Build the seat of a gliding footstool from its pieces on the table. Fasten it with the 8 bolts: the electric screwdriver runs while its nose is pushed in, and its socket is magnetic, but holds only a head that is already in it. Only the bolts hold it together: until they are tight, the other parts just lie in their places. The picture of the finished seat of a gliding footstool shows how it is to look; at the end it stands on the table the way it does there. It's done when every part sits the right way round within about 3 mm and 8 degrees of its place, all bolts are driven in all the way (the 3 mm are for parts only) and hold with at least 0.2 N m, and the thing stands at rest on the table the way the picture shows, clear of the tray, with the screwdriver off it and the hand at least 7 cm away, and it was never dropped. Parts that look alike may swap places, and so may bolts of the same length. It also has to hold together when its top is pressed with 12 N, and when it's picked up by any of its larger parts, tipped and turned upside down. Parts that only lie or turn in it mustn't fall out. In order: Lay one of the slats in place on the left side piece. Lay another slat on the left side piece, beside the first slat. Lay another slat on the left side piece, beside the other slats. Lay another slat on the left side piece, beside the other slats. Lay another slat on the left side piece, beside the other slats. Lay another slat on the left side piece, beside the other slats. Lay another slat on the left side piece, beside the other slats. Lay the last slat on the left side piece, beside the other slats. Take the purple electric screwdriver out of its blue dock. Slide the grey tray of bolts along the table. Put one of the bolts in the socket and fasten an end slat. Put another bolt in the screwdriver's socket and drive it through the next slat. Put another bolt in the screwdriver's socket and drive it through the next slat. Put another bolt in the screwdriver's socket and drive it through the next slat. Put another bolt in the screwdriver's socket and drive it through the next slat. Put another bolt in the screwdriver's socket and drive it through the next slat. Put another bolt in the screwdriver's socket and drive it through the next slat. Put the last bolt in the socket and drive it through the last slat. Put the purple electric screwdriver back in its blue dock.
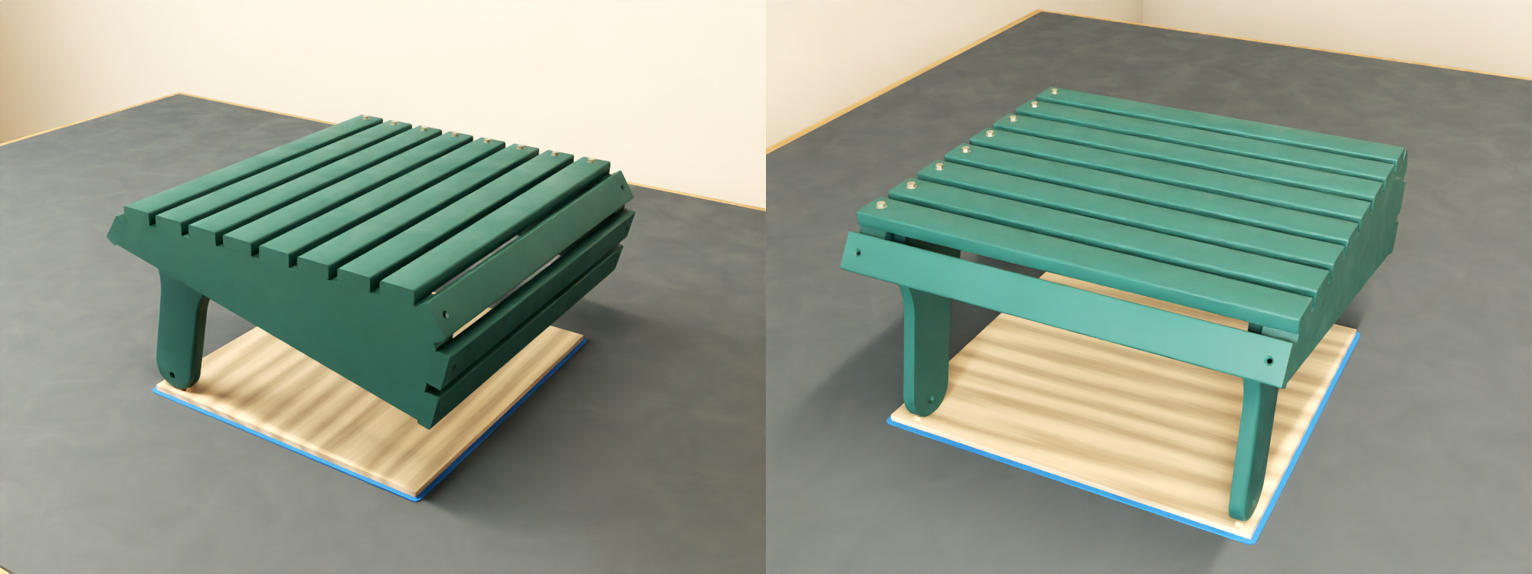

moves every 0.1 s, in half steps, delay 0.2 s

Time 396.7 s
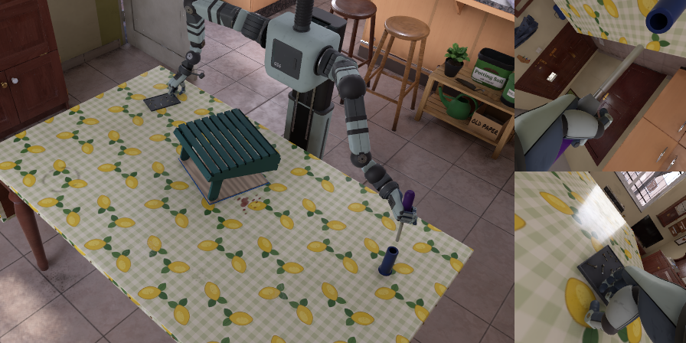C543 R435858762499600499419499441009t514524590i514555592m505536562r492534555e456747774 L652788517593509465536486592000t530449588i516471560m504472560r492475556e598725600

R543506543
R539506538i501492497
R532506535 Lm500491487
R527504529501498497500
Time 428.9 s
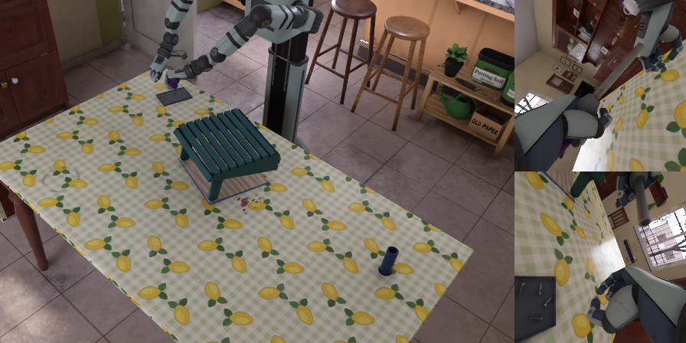C543 R413832751478597499466491406003t514528591i515550592m505537562r492534555e456723787 L433813710464592488593536500000t530449587i517471560m505472559r492475556e525731724

R516512512490538503500
R517512511489536501500 Lr499490486
R517514511491536500500
R519516515492538498500
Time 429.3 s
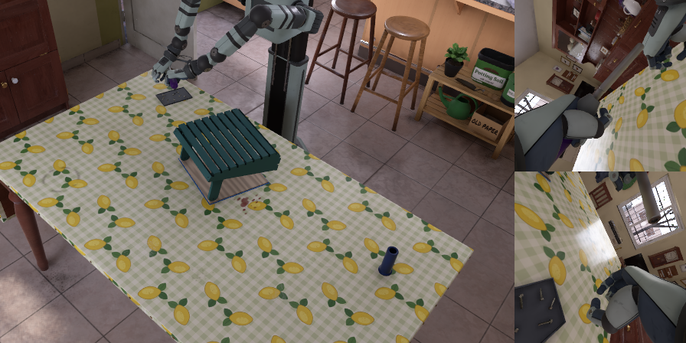C543 R416835753475597499440483421003t514528591i515550592m505537562r492534555e460724783 L433813710464592488593536500000t530449587i517471560m505472559r492475556e525731724

R522516515492538498500
R522516515491538496500 Li501491488
R522516515491538496500
R523516517492538493500
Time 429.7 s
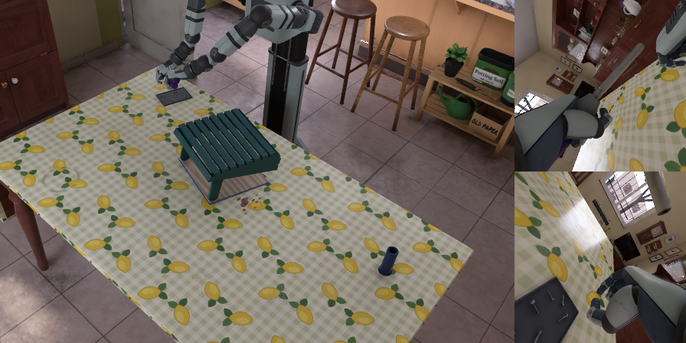C543 R420838756476597499422480441003t514528591i515550592m505537562r492534555e462728780 L433813710464592488593536500000t530449587i517471560m505472559r492475556e525731724

R524514519493536490500 Lr499490487
R523514517494536489500
R522516515495536487500
R521516514495536487500
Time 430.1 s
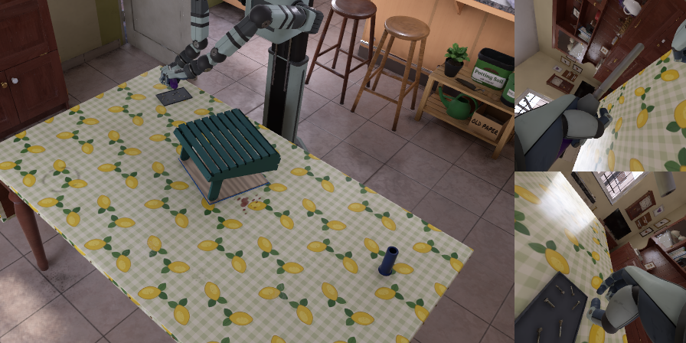C543 R424842759482598499408483465003t514528591i515550592m505537562r492534555e462733778 L433813709464592488593536500000t530449587i516471560m505472559r492475556e525731724

R518514513497534486500
R516514509499530485500
R513512507499528485500
R510514506501522488500
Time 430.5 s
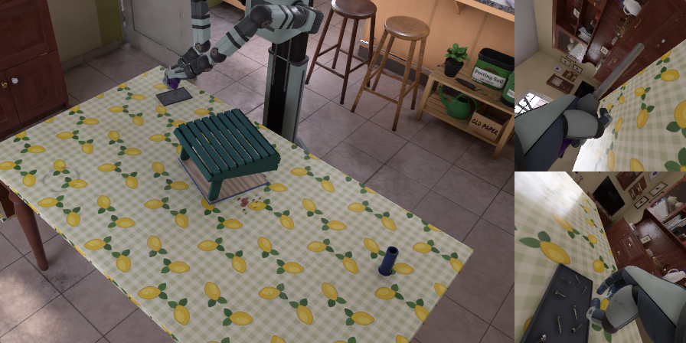C543 R428845762492600500401492490003t514528591i515550592m505537562r492534555e461735778 L433813709464592488593536500000t530449587i516471560m505472559r492475556e525731724

R507518505501516490500
R506524503
R504526503499504498500
R501520502
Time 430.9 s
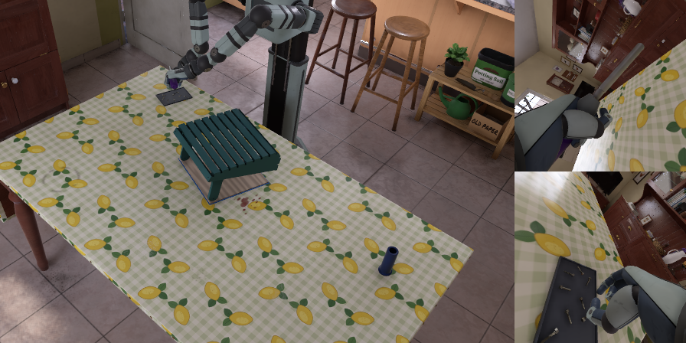C543 R430849762500600501400500505003t514528591i515550592m505537562r492534555e459737779 L433813710464592488593536500000t530449587i516471560m505472559r492475556e525731724

hold
hold
hold
hold
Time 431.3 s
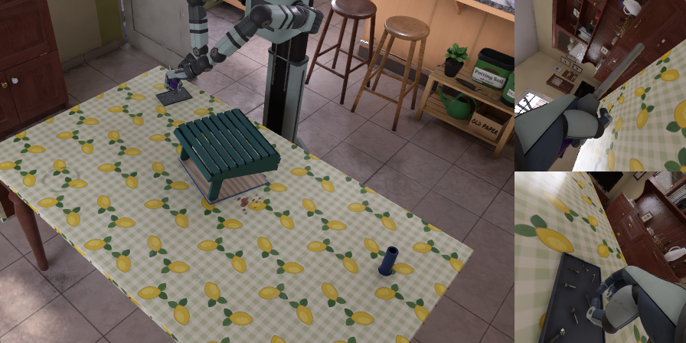C543 R430853762500600500400500505003t514528591i515550592m505537562r492534555e459740778 L433813710464592488593536500000t530449587i516471560m505472559r492475556e525731724

hold
hold
hold
hold
Li500491488
Lr500490487
hold
hold
Li501491488
Lr499490487
hold
hold
hold
hold
hold
Li502491488
hold
hold
Lt499498499
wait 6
Li501491488
hold
hold
hold
hold
hold
Lr499490488
hold
hold
R504500503t500501500
R504504503
R504510503500498500500
R502514504
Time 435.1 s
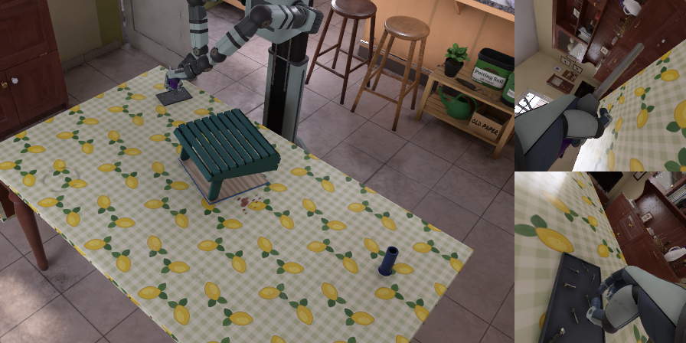C543 R430853763500600500400500505002t514529591i515550592m505537562r492534555e459740778 L433813710464592488593536500000t530449587i516471560m505472559r493475556e525731724

R502514504500498500500
R501512502
R501508502 Lr499490487
R501506502
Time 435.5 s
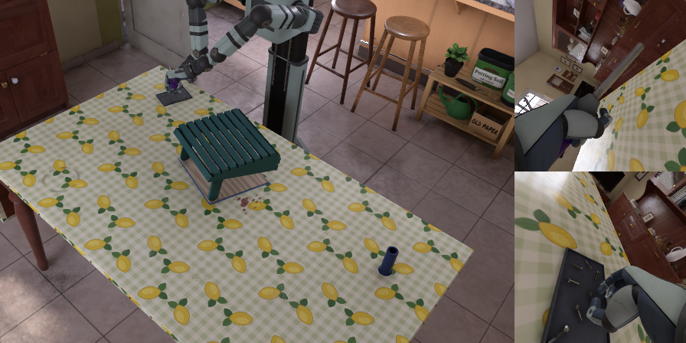C543 R430856763501600500400501504002t514529591i515550592m505537562r492534555e458743778 L433813710464592488593536500000t530449587i516471560m505472559r493475556e525731724

R501504502
R503504501
R503506501
R503506501
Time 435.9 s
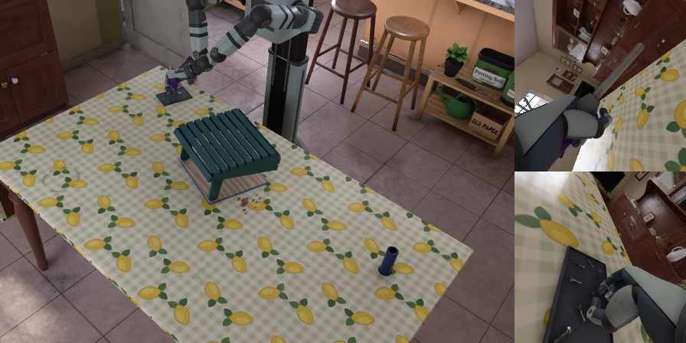C543 R430858763501600500400501504002t514529591i515550592m505537562r492534555e458745778 L433813710464592488593536500000t530449587i516471560m505472559r492475556e525731724

R501504502
R501502502
hold
hold
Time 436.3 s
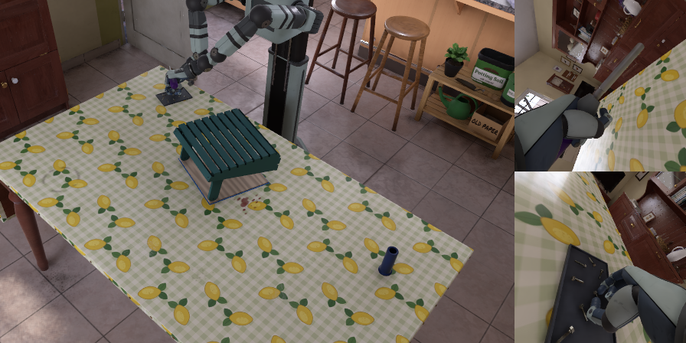C543 R430859763500600500400500504002t514529591i515550592m505537562r492534555e458746778 L433813710464592488593536500000t530449587i516471560m505472559r492475556e525731724

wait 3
Ri500499500
R503502501t500503499i500497499m500500499r500500499
Rt501505498i501495498m500500497r500500497
hold
Rt501504498m500500497
Rt500502499i500499500m500500497r500500498
R504500503t499499501i499501501r500500498
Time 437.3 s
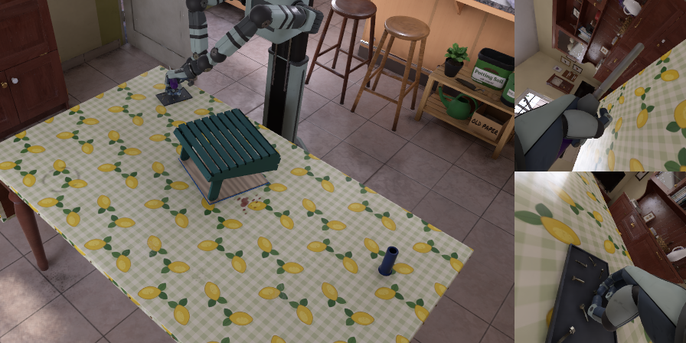C543 R430859763501600500400500504000t515533589i516546590m505537560r492534553e458746778 L433813710464592488593536500000t530449587i516471560m505472559r492475556e525731724

R504502503t499497502i499502502r500501498
Rm500500501r500501501
Rt500499501m500500503r500500502 Li500491488
Rt500501499i500499500 L501498502
